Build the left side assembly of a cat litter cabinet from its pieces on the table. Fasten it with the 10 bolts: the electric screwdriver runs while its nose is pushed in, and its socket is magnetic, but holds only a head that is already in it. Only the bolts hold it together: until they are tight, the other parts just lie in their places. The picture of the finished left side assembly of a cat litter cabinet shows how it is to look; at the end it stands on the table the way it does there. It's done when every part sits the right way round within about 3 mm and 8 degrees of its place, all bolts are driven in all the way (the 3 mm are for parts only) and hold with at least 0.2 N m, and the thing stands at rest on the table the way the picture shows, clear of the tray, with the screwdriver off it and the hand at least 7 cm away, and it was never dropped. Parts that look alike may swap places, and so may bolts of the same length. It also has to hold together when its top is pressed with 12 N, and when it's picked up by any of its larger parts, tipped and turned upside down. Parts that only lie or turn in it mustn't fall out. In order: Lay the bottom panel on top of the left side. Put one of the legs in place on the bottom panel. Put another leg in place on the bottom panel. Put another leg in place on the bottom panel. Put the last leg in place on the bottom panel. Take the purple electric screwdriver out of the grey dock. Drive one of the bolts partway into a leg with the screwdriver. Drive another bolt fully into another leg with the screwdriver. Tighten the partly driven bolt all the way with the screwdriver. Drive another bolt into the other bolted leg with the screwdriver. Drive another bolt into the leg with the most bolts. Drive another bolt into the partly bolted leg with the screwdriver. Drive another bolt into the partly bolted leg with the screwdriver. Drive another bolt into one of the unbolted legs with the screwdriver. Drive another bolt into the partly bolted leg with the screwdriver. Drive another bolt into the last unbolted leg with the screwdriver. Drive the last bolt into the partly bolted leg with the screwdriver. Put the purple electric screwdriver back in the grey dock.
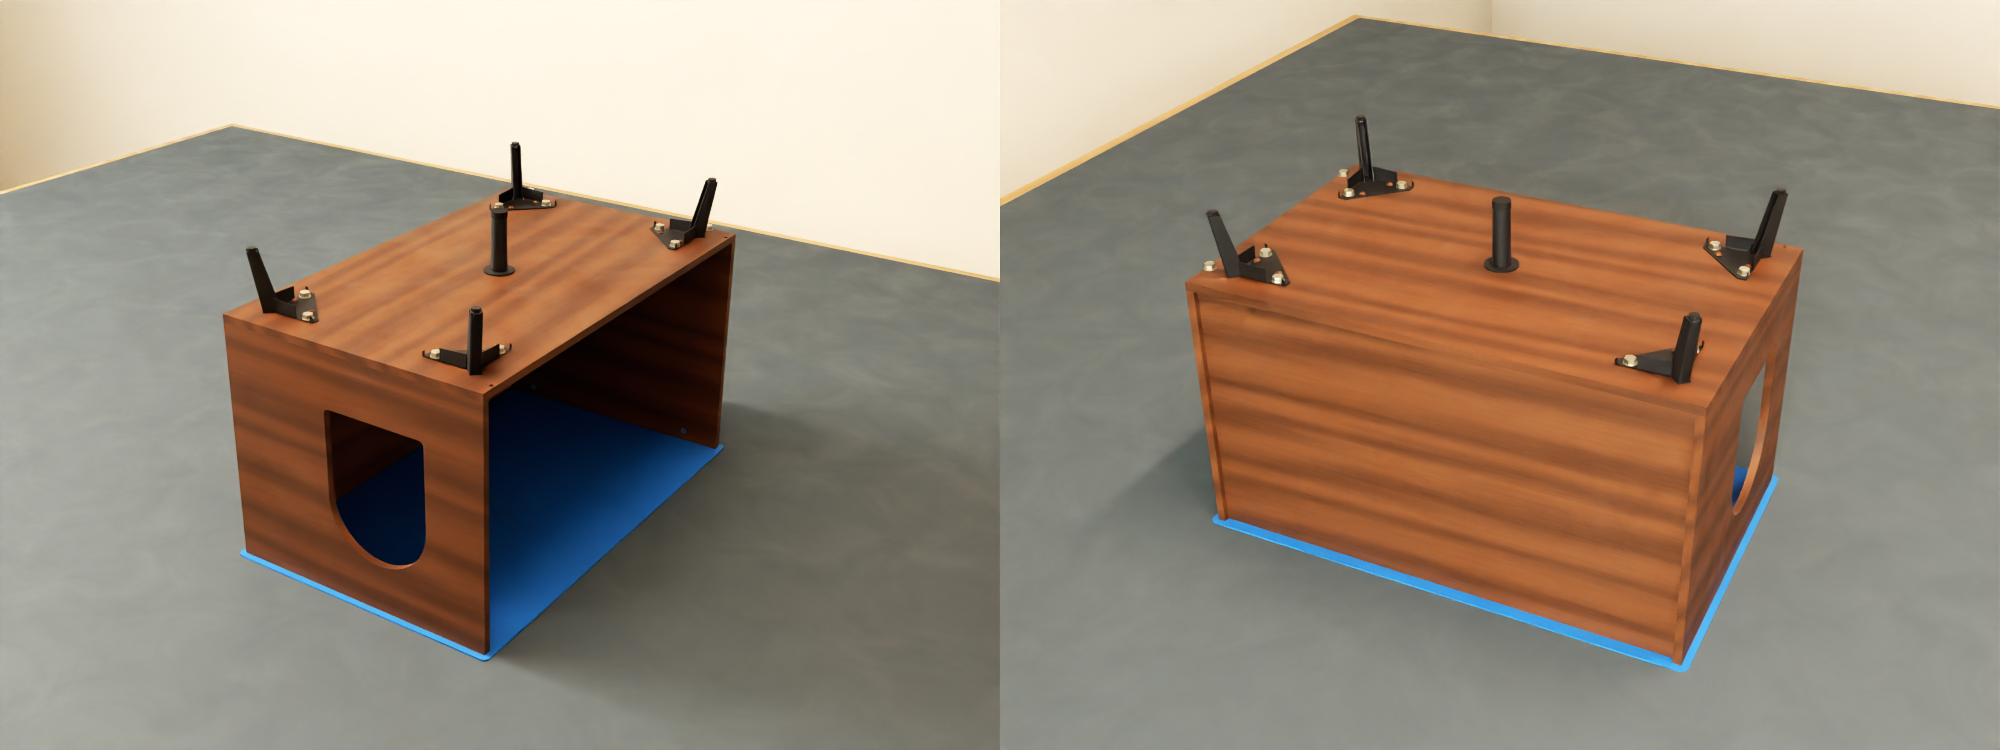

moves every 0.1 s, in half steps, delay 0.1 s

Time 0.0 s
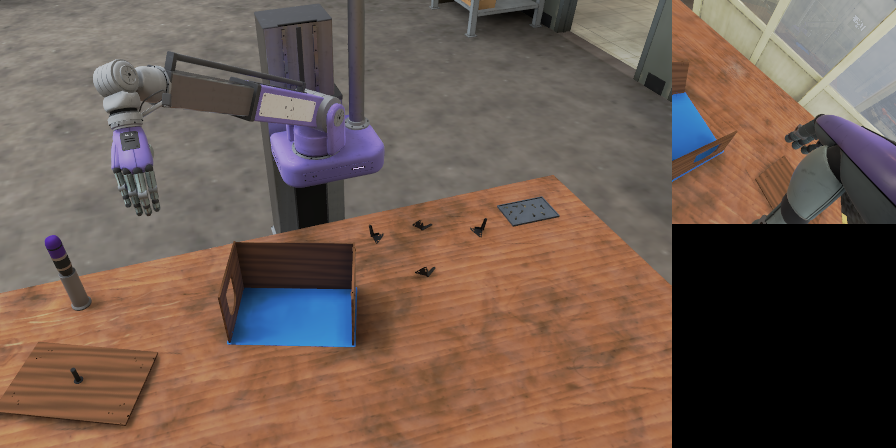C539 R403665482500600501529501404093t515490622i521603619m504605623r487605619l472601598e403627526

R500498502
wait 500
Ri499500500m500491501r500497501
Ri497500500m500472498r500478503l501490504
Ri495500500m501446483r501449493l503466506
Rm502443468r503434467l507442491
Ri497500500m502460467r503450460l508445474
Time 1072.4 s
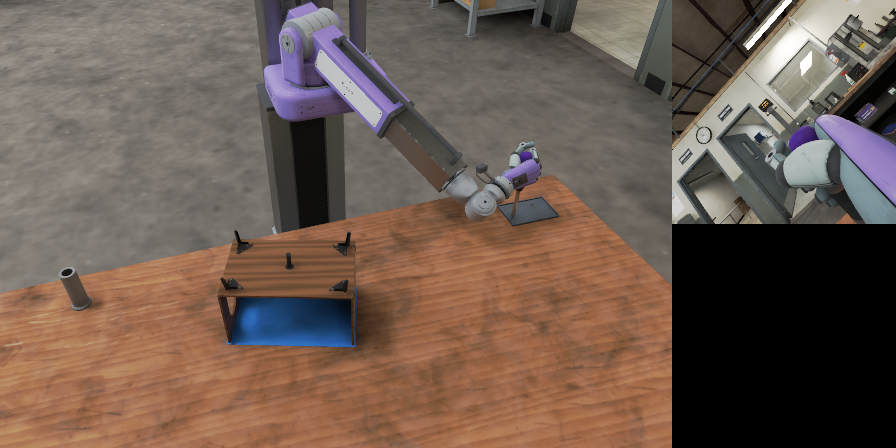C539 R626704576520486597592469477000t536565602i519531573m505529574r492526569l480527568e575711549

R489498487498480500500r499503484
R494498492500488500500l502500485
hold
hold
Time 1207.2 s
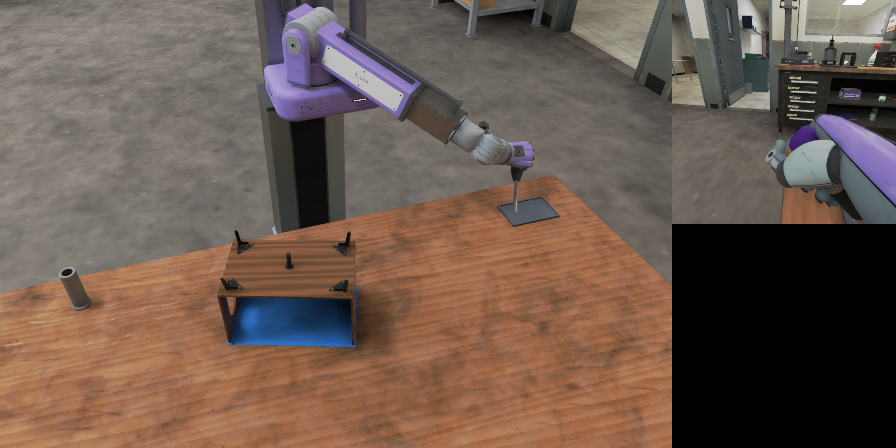C539 R629729604511576564598482505000t536565602i519532573m506529574r492526569l480527568e576689580

R475458445504516496500
R466454430506520494500
R459454420506522494500i501499494
R455454412506524494500r499503484
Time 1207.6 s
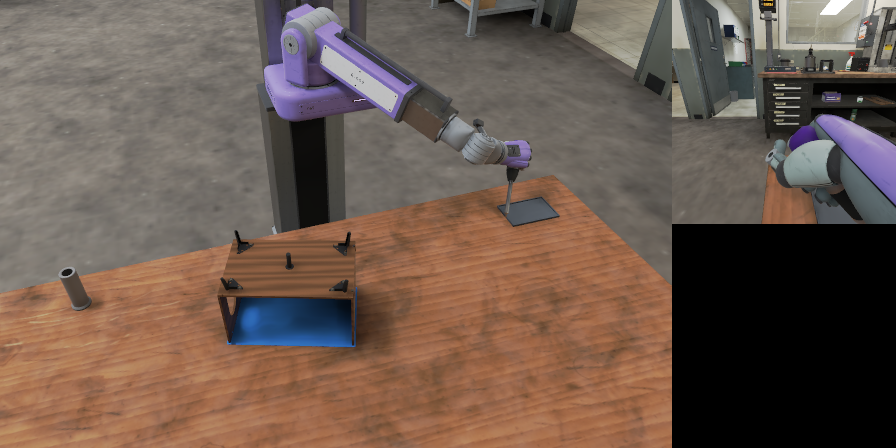C539 R624720590522573565597478491000t536565602i519532573m505529574r492526569l480527568e566684572

R451454409506526494500m501500499
R449456407508526492500
R445456409508526492500
R445454411506524492500
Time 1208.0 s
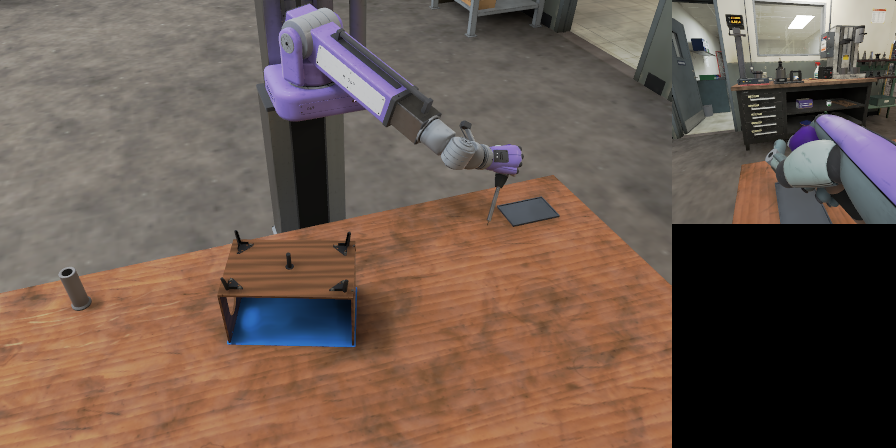C539 R614711571538567563592474472000t536565602i519532573m506529574r491526569l480527568e552679562

R445454413505524490500
R445454413505524490500
R445454413505522490500
R445454417505522490500r500503484
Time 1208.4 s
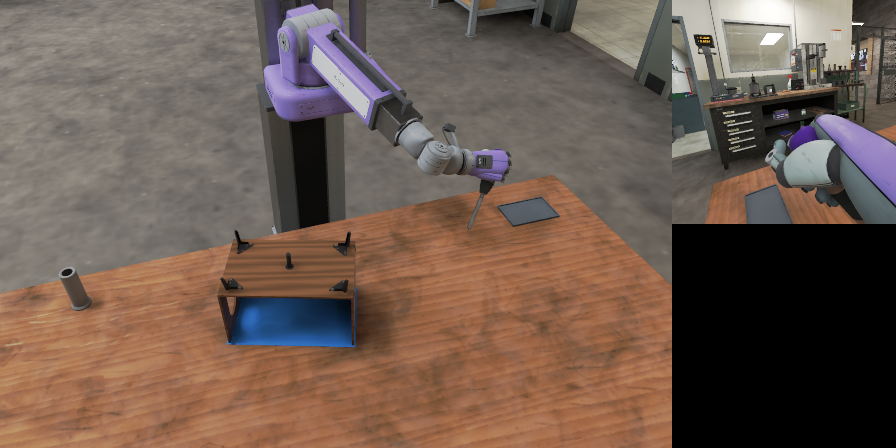C539 R603701553554561559584469456000t536565602i519532573m506529574r491526569l480527568e539675553

R443456419503522490500
R441454417503522490500
R439454417503522490500
R437454417505520490500
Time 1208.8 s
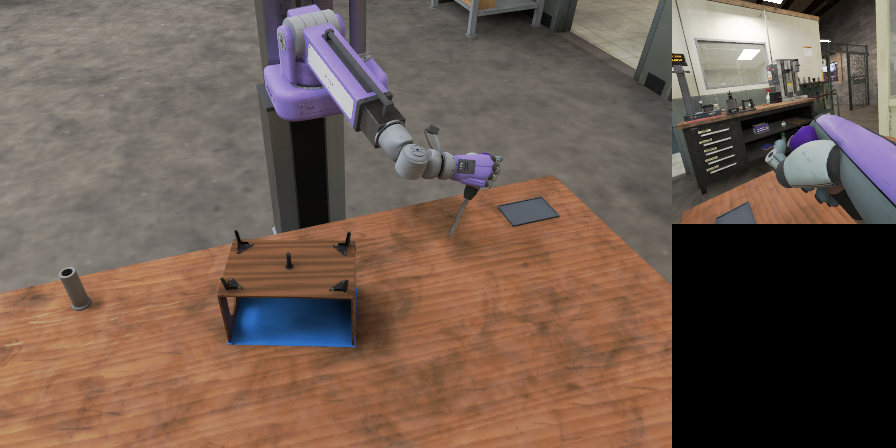C539 R592692535567554551573465442000t536565602i519532573m506529574r492526569l480527568e527672545

R433456422505520490500t498503499
R428456422503520490500
R426460424503522490500
R424462424503522490500m499500499
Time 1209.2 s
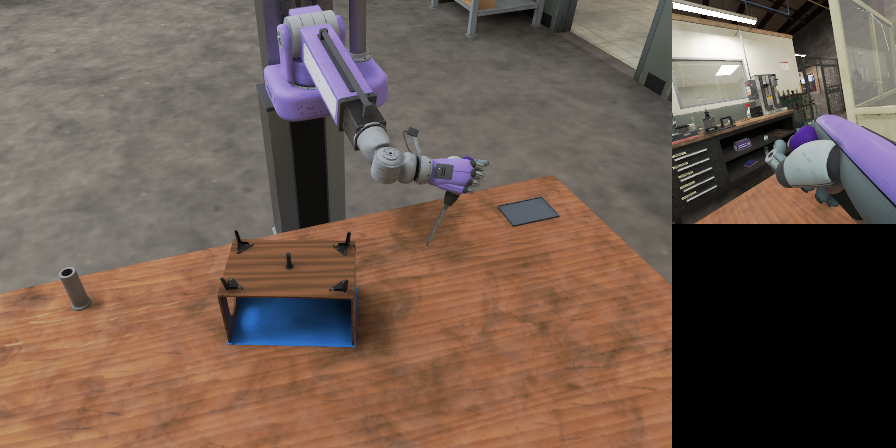C539 R579684518577547543561462431000t536565602i519532573m506529574r492526569l480527568e514669538

R420464428503522490500i502498494
R414466435506520492500
R413470441506520492500
R411472445506522492500i501499494
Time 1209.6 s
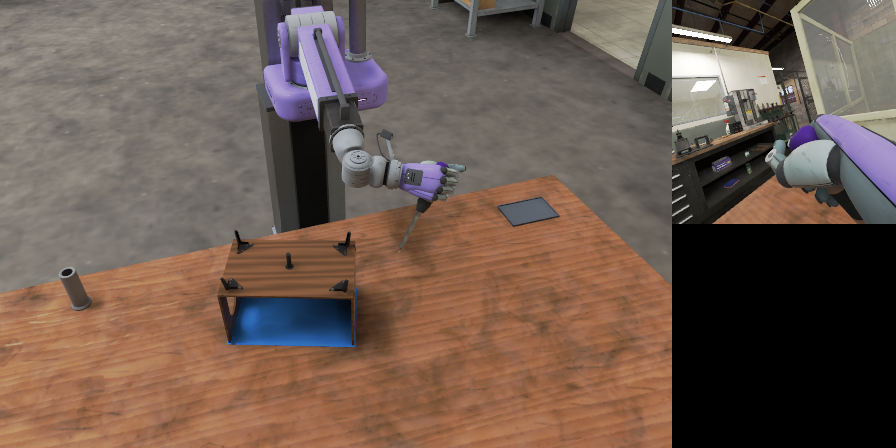C539 R562677504586539532548461421000t536565602i519531574m505529574r492526569l480527568e500666532

R405472445506524492500
R403474449506522492500t498503498m501500499
R399474454506522492500
R398476460505524490500
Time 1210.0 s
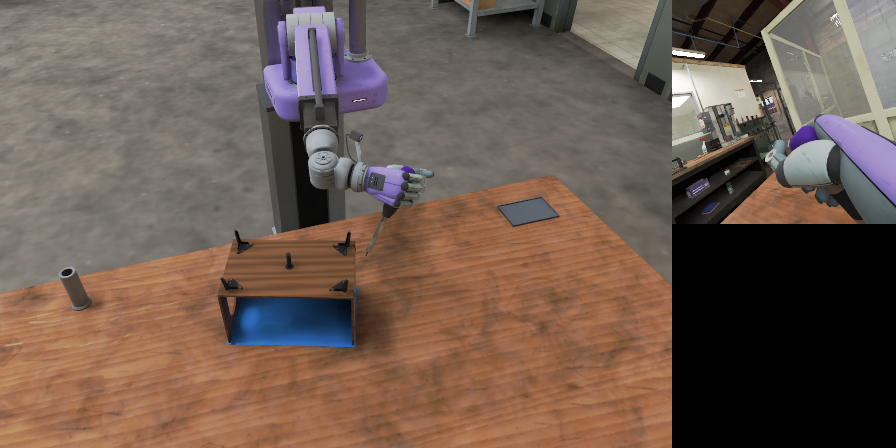C539 R542672492593532520532462413000t536565602i519531574m506529574r492526569l480527568e485665530

R396478464505524490500
R396478468503524488500
R396474472503522488500
R396474476503522486500
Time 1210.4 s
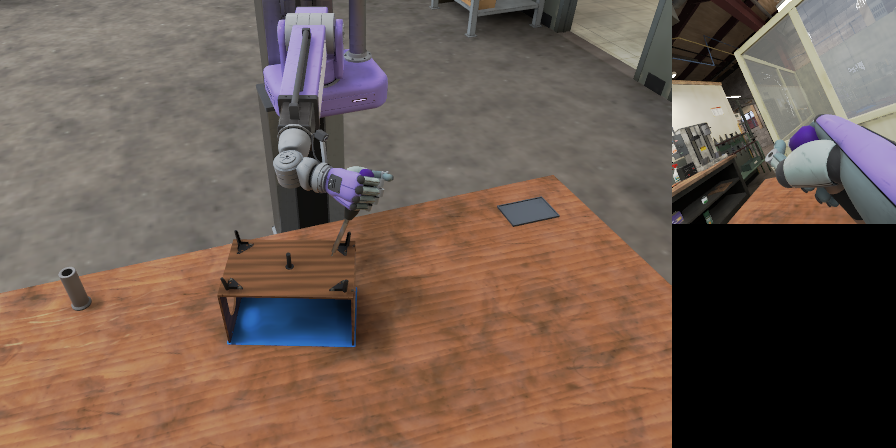C539 R521667485597523505513463408000t536565602i519531574m506529574r492526569l480527568e470665532

R393478480503522486500
R391480486501524484500
R393476490501522484500
R393474494501522484500
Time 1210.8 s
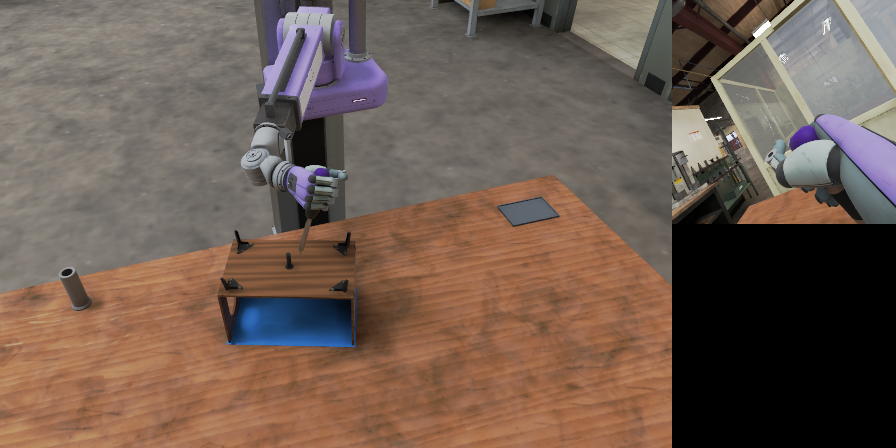C539 R499662481599512489494464407000t536565602i519531574m506529574r492526569l480527568e456665535

R396476496501522484500i500500494
R396478500499522482500
R398480504499522482500
R398484508497522484500
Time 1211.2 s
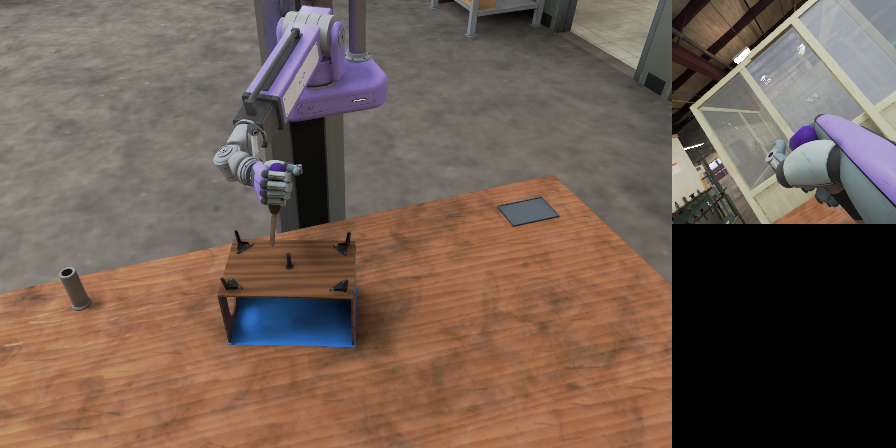C539 R477657480597499474475466409000t536565602i519531573m506529574r492526569l480527568e444666540

R406488509497520484500t498503498
R416492509497516486500m499500499
R432496508499512490500
R446502507500510492500
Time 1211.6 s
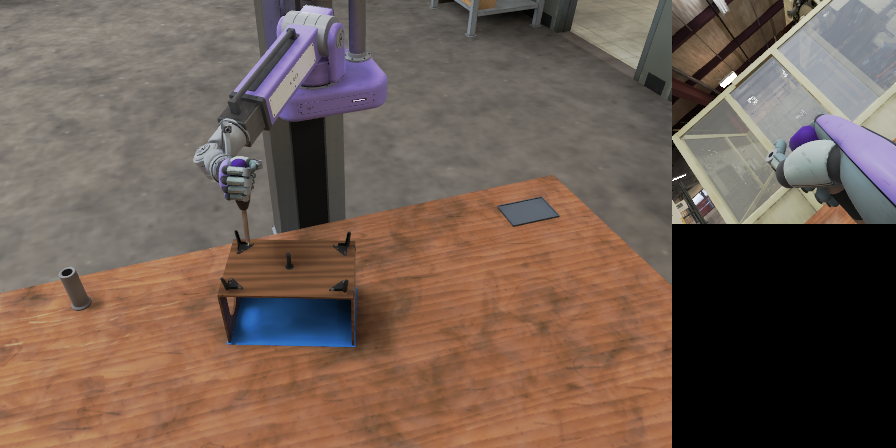C539 R459655481592490463462468413000t536566601i519531573m505529574r492526569l480527568e434668545

R464512506500508494500i501499494
R480520505
R492522502m501500499
R498518502t498502499r500503484
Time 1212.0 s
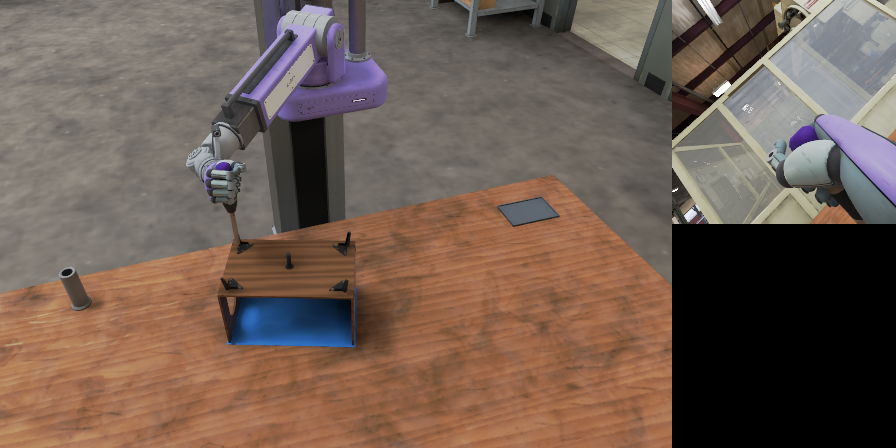C539 R454659482591487460458469415000t536566601i519531573m505529574r492526569l480527568e431672546

hold
hold
Ri502500494
hold
hold
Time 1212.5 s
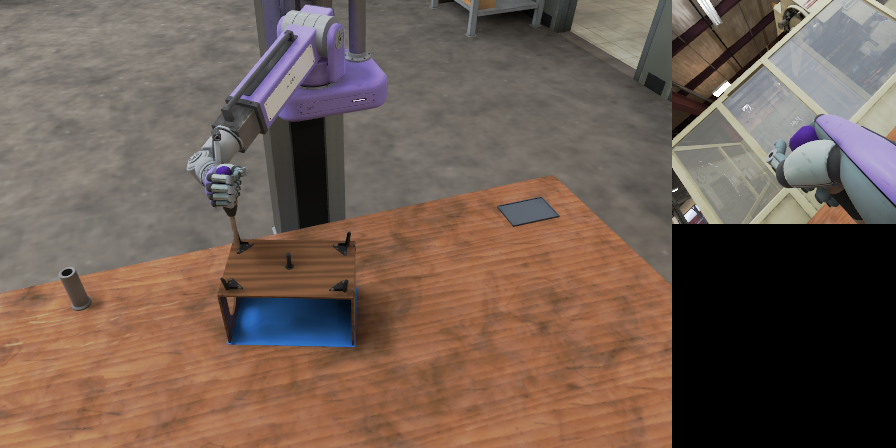C539 R454660482591487460458469415000t536565601i519532574m506529574r492526569l480527568e431673546

R500498502502500502500
Ri501499494l503501486
hold
R500498500
hold
Rl502500486
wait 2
Rm499500499
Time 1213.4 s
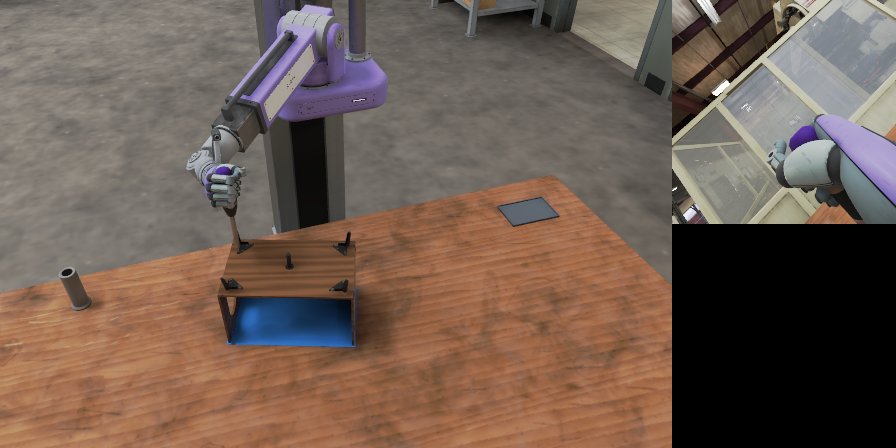C539 R454660481591487460458469415000t536565602i519532574m505529574r492526569l480527568e431673546

Rt498502500
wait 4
Rm501500499
hold
Rt498503498
hold
Ri500499494
R500498502l503501485
R500500504
R498502504
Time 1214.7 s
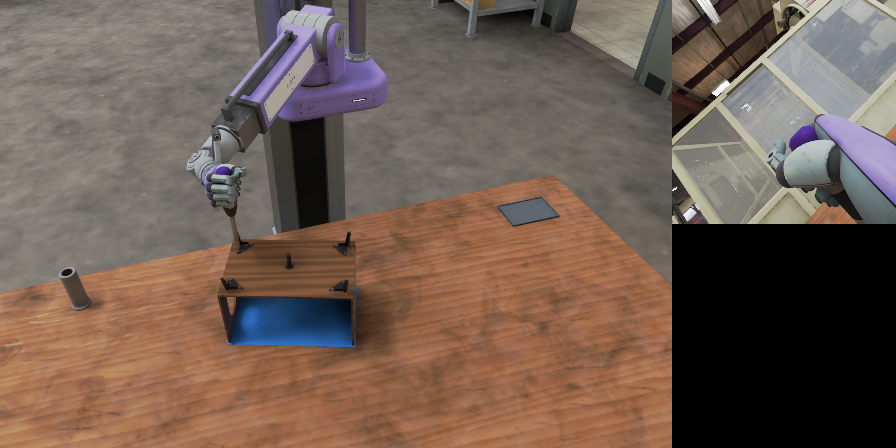C539 R454660482591487460458469415000t536565602i519532573m506529574r492526569l480527568e431673546

R498504504
R498504504
R500504506
R500502504i501498494
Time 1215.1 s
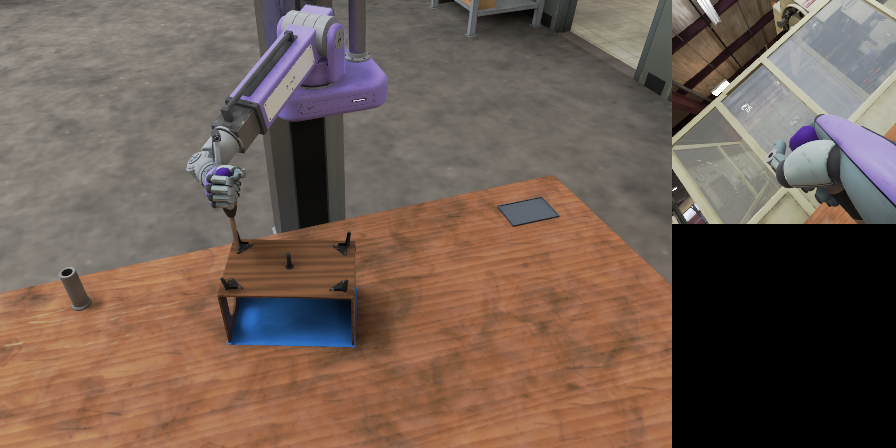C539 R453662482591487460458469415000t536565602i519532573m506529574r492526569l480527568e431674547

R500500504
hold
R500498502l502500485
hold
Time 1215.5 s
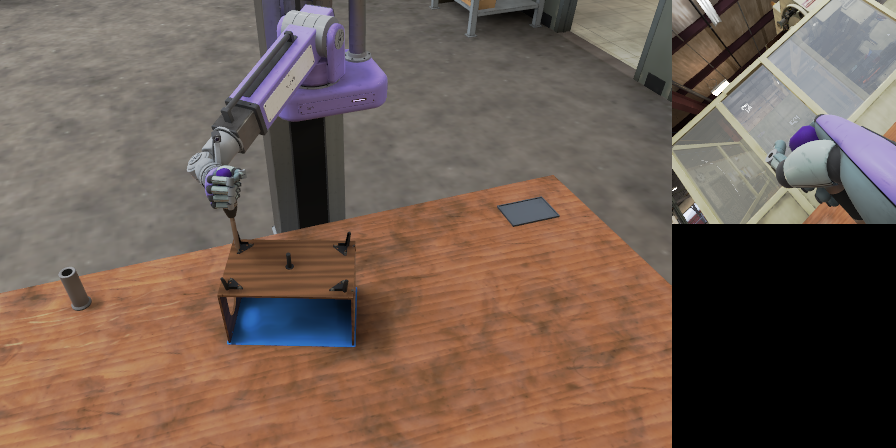C539 R453662483591487460458469415000t536565602i519531573m506529574r492526569l480527568e431674547

Rm499500500
R500498502i501499494
R500500502
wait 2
Rt499503498
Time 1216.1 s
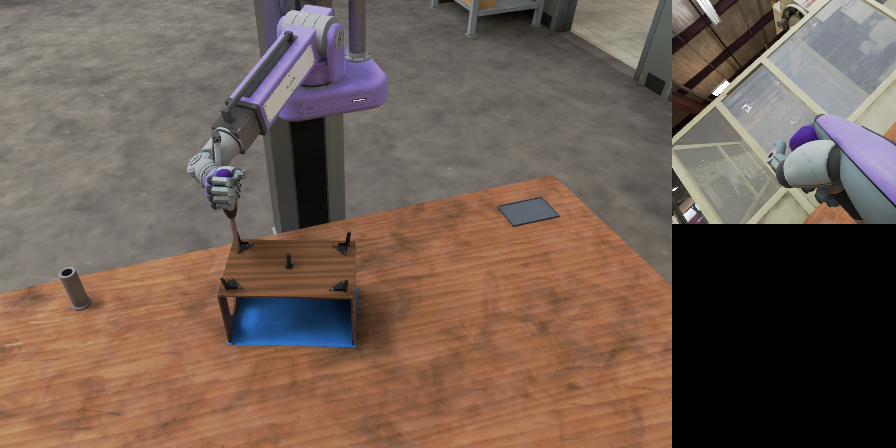C539 R453663483591487460458469415000t536565602i519531573m505529574r492526569l480527568e431675547

R500500500m501500499l503501485
R500502502i502500494
R502502502
R502502502
hold
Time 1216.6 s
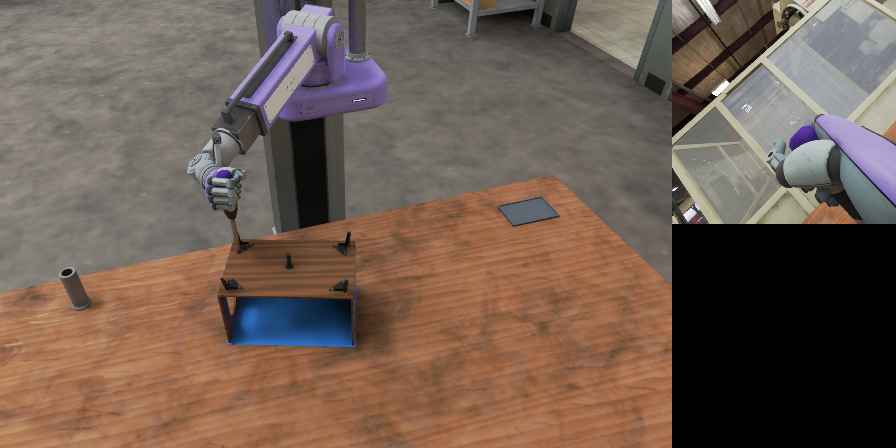C539 R453664483591487460458469415000t537565601i519531573m506529574r492526569l480527568e431675547

R500500502
hold
R498500502
Ri501499495
hold
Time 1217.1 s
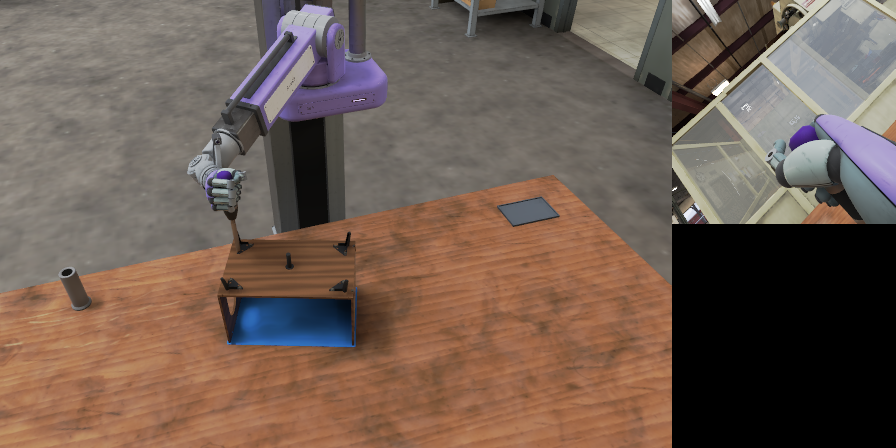C539 R453664483591487460458469415000t537565601i520531573m506529574r492526569l480527568e431676547

hold
hold
R500500500i500499494l502500485
Rm500499498
R500498502
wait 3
Rm499500499
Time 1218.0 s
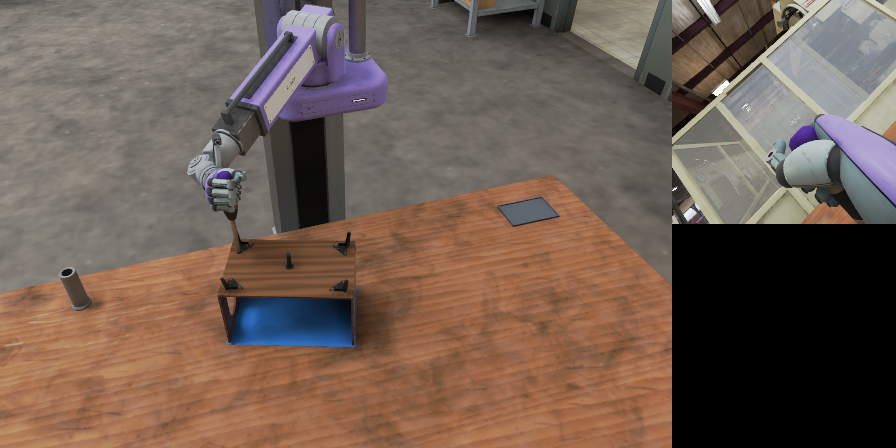C539 R453664483591487460458469415000t536565602i519532574m506529574r492526569l480527568e431676547

Rt498502499
Rl503500485
Ri501500495
hold
hold
Rm501501499
hold
hold
Rt498503499r499503484
hold
Ri501499495
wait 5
Rt497502499
Rm500499500
hold
hold
hold
R500498500t498503498r500503483
R502500498502500502500i501499494
R504502496
